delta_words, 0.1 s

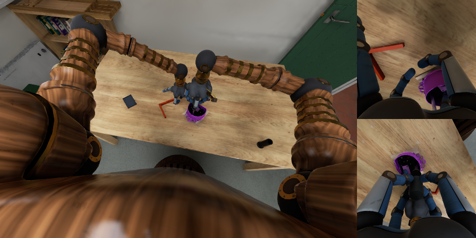R 106 615 409, -1 100 -1, -98 -1 18, 30, tips 0 -25 177, 24 0 177, 0 24 178, -25 0 178. L 10 778 532, -1 100 0, 50 1 87, 16, tips 0 18 163, 146 0 158, 0 -18 163, -146 0 158. Base. Camera 834, 0 90 43, 100 0 0

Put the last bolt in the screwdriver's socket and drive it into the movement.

R down 3 near 1 close 15t502521488i473501484m499471482r527500484 L right 0 open 1t500500500i500500500m500500500 B500500500
